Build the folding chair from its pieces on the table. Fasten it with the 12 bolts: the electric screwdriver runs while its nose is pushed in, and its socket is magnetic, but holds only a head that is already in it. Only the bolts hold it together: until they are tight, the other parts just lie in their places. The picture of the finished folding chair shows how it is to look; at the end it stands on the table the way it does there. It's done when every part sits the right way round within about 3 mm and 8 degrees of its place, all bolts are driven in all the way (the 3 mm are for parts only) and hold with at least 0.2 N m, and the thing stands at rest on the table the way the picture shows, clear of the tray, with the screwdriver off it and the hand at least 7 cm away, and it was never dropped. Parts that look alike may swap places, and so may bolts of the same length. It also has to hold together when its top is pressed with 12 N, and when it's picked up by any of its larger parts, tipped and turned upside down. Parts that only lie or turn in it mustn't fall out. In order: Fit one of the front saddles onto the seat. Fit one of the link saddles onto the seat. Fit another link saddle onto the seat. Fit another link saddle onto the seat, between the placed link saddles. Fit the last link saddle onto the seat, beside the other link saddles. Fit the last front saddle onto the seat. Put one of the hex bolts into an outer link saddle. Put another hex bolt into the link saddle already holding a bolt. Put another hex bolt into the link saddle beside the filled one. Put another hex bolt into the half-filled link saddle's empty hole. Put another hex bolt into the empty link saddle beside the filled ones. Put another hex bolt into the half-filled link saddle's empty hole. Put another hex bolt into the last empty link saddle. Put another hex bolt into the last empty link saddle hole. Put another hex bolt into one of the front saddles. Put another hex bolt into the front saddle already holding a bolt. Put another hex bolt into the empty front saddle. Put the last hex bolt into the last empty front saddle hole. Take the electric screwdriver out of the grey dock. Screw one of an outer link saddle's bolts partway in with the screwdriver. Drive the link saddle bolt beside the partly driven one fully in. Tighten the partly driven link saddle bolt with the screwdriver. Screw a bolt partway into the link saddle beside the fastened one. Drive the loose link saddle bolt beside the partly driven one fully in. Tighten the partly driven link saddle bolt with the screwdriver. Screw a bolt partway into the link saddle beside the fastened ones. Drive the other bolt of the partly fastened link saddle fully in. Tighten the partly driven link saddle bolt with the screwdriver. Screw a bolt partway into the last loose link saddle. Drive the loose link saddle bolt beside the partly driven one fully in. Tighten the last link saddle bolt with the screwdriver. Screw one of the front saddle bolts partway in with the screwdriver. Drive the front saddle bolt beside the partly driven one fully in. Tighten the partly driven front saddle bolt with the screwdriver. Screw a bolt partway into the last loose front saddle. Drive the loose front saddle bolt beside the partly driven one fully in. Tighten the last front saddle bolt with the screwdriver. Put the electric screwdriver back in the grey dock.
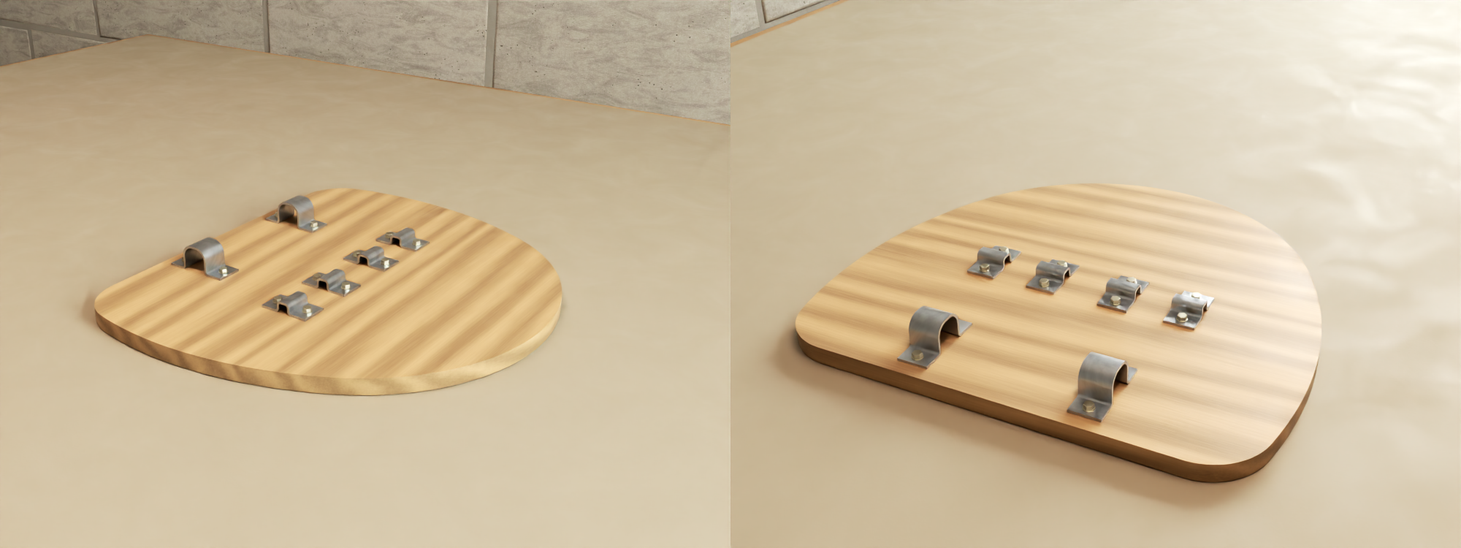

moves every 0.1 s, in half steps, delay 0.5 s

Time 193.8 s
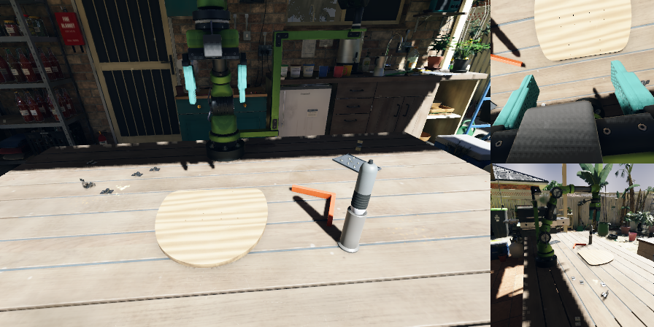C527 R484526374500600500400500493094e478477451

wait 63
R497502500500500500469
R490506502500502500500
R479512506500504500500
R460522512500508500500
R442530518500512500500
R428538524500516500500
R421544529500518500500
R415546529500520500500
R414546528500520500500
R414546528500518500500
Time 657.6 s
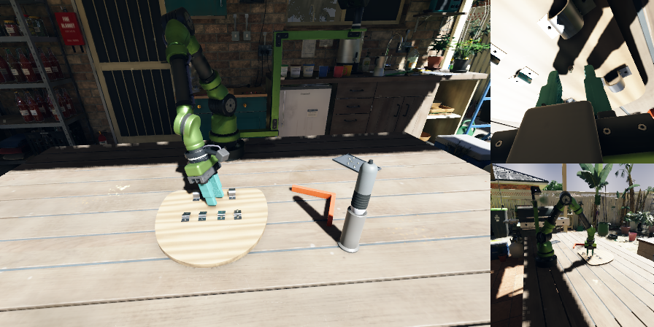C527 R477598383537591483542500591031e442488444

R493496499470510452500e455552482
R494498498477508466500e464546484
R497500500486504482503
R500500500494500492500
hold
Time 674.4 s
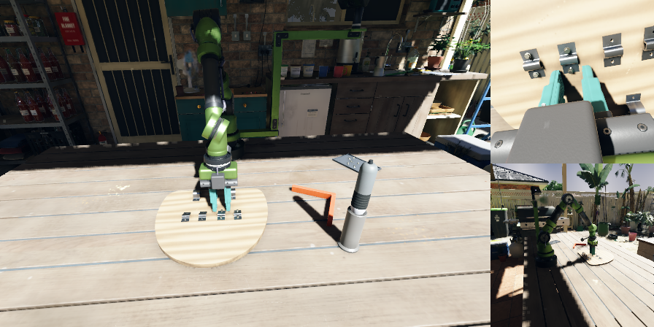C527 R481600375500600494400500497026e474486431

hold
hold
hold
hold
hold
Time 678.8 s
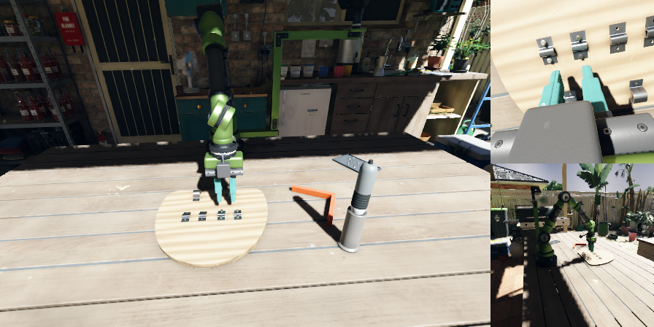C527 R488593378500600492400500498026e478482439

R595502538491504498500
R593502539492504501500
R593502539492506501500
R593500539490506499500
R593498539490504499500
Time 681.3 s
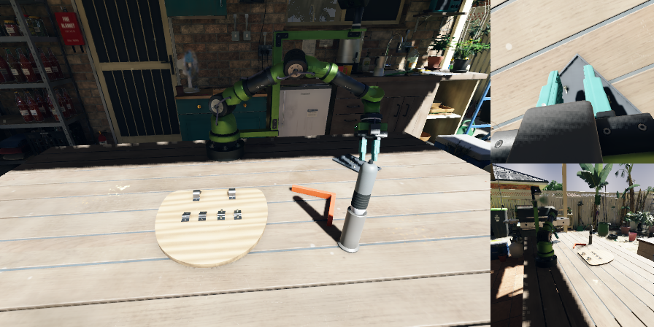C527 R611595430492588454402500517030e543519450

hold
R500500500
hold
hold
hold
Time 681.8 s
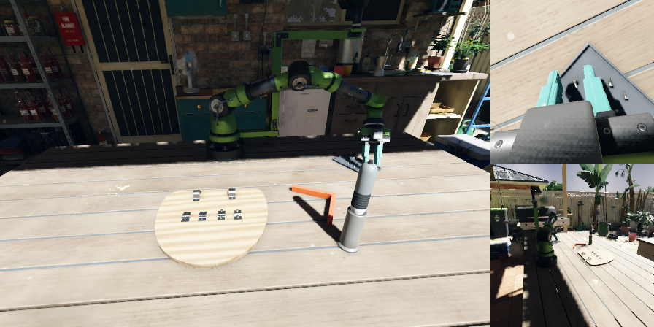C527 R613598431492588454401500517030e544523449

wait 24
R500500500500500500493
hold
R500500500500496500500e498504493
R500502500500494500493
R500504500498490499500
R500506500498492499496e496504486
R501508498500494500500
R500510500
R498510499e501512490
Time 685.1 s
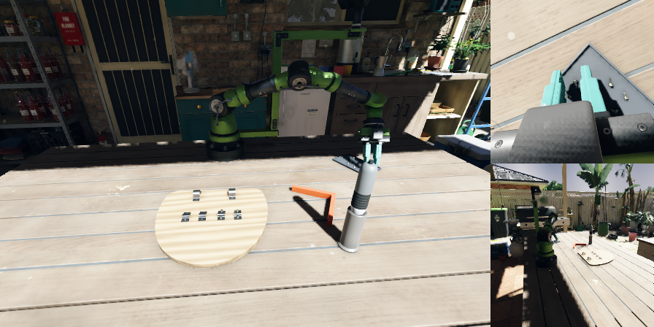C527 R613598431493588454401500515017e544523448

R498512499
R498510499
R502508501
R500508500
hold
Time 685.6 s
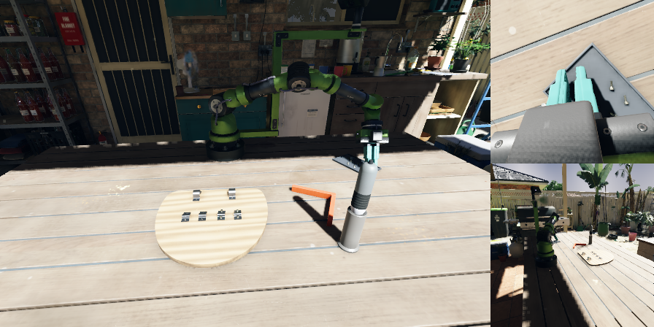C527 R613600431496588453400500510012e543524445

R500500500
hold
hold
hold
hold
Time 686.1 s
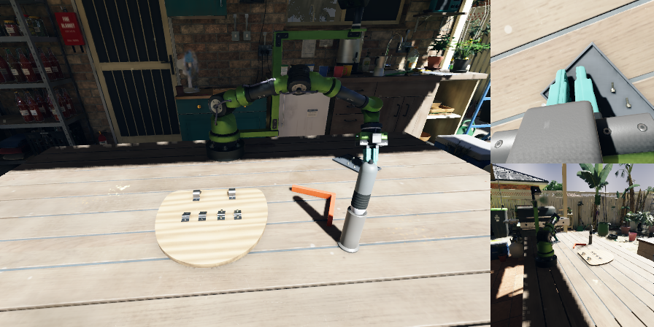C527 R613602430496588453401500510012e543525444

hold
R500500500500500500497
hold
hold
hold
R500500500500500500497
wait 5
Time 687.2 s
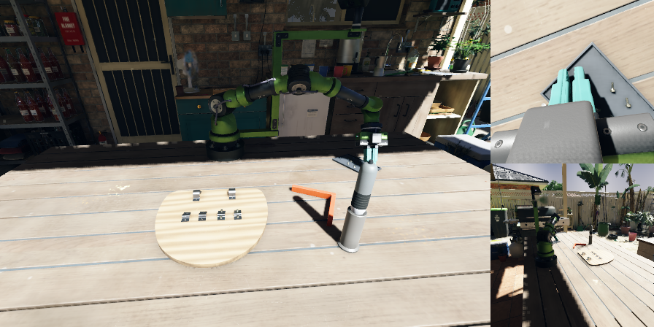C527 R613602430496588453401500510006e543525444

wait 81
R500496500
R500490500
R497478500
R496466499500502500500
R487458494500506500500
R472458483500514500500
R450468472500524500500
R430482462500532500500
R415494457500538500500e458470460
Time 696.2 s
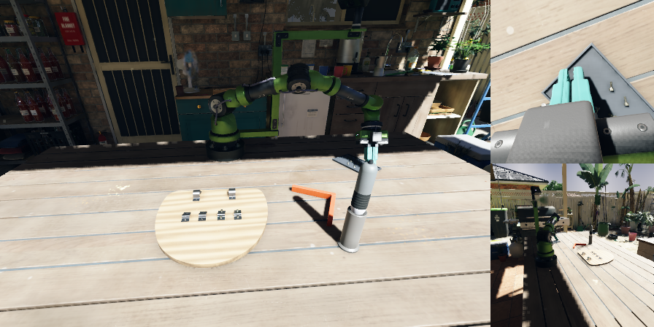C527 R612599430495588453401500510006e542522445

R408500453499542502500
R406500452500544503500
R405500451502544501500
R405500454500544500500e445478460
R406500455500544500500
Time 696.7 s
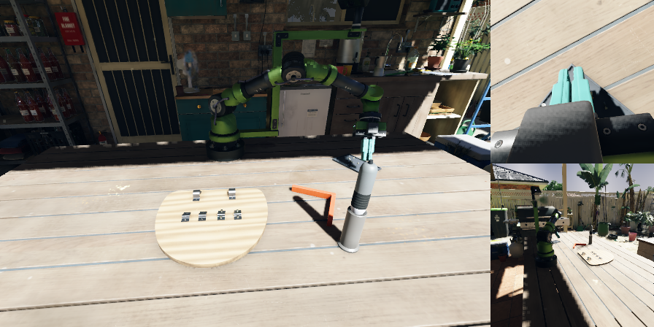C527 R600591424487588455404501529006e534513438

R406500455500544500500
R406500452500542500500
R408500453500542503500e444486472
R406498455500544503500
R407498458500544500500
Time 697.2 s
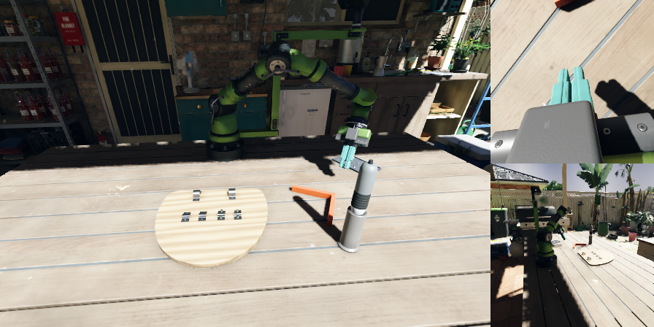C527 R575591411470588464424501565006e520507428

R409498458500544500500
R411496456500544500500e444492482
R408498456502542501500
R406500455502542501500
R406500455499542502500
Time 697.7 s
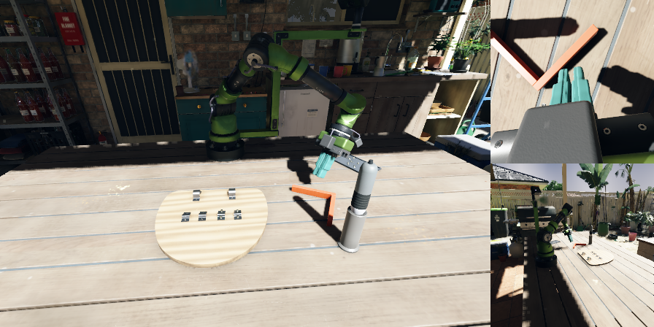C527 R549591398458588479455501589006e505502421

R406502455499544502500e445502486
R409504455500544500500
R411504453500542500500
R412500455500542500500
R412498455500542500500
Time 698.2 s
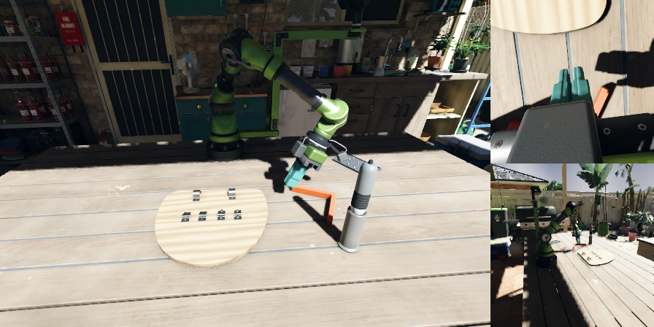C527 R522590385453588499498500600006e490500418

R412498455500542500500e458520484
R411500453499542502500
R409500455499544502500
R414502456500542500500
R418504457500540500500
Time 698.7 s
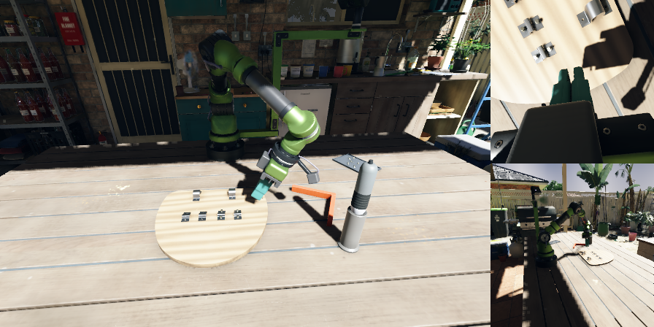C527 R500591374456588516534500594006e478502414

R427510459500536500500
R441516470500530500500
R459522480499522502500e480538483
R478526489499512502500
R492526493
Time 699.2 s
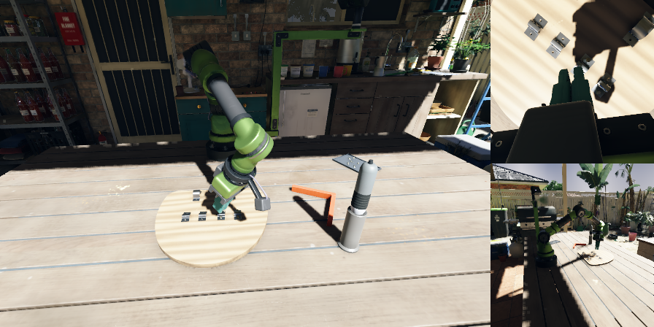C527 R477591362466588532568500574006e469510409

R498520499
R500510500
R500504500
hold
hold
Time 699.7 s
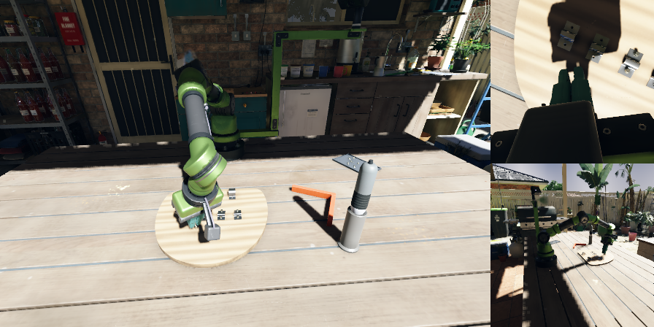C527 R465596356473588538582500558006e465519405

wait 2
R500502500
R500504500
R500508500
R500512500
R500512500
R500500500
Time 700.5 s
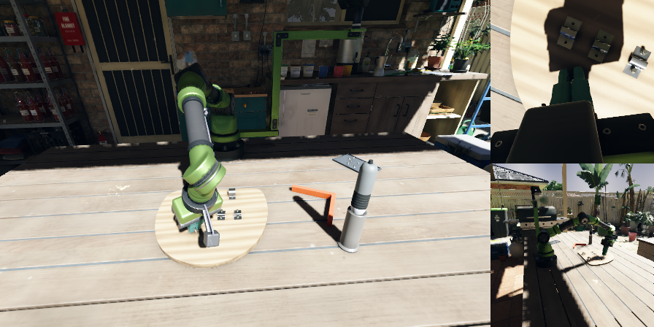C527 R465598356472588538581501558006e465520405

hold
hold
hold
hold
hold
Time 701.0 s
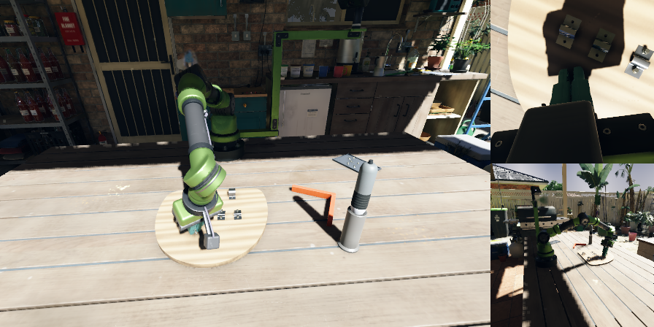C527 R465600356472588538581500558006e465520405

hold
R500500500500500500522
hold
hold
hold
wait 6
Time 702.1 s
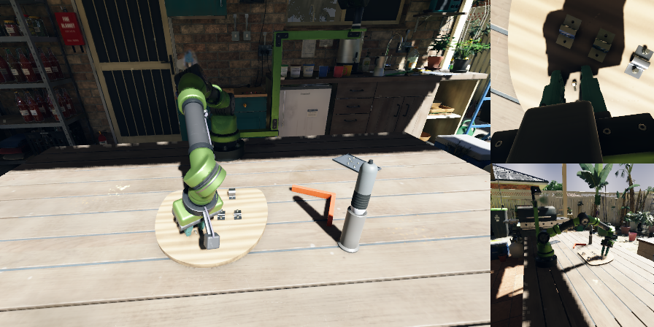C527 R465600356473588538581500558028e465520405

hold
hold
hold
hold
hold
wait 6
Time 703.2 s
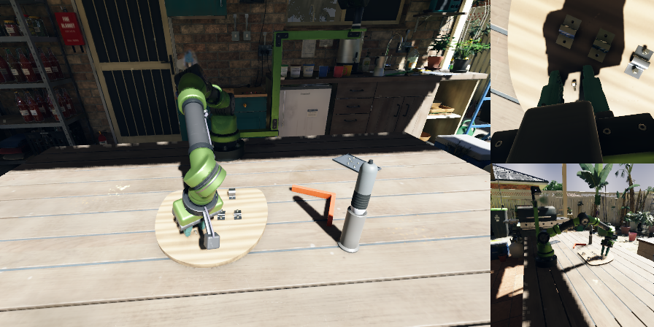C527 R465600356472588538581500558028e465520405

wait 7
R501498498497500497500
R501496498495500496500
Re513486503
Re534484501
Re541486502
R500500500e540490500
Re540492500
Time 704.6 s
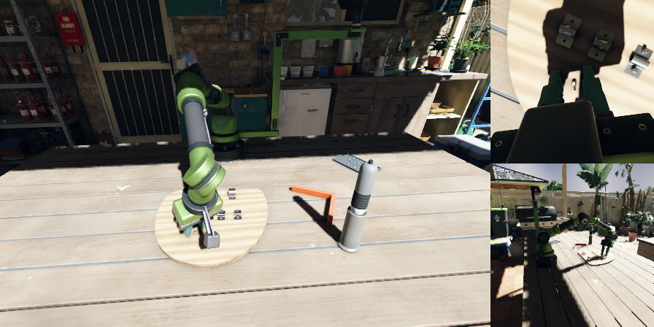C527 R465599356474589536581500558028e464519405

Re540494500
Re541498502
Re541500502
Re540504500
Re540506500
